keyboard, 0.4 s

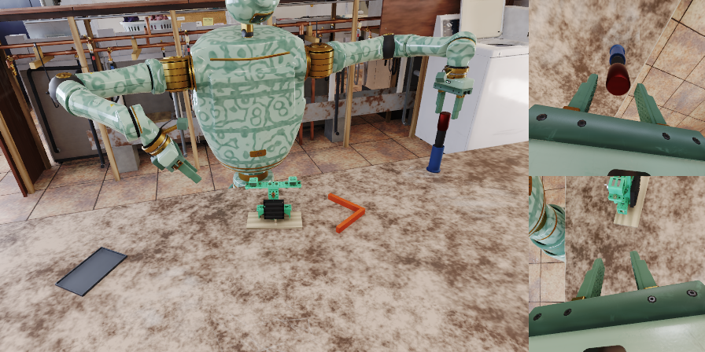R -213 447 819, 53 82 22, 38 0 -92, 40. L 597 412 1116, 0 100 0, -38 0 92, 56. Base. Camera 1392, -2 49 87, 100 5 0

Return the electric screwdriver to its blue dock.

L> r24
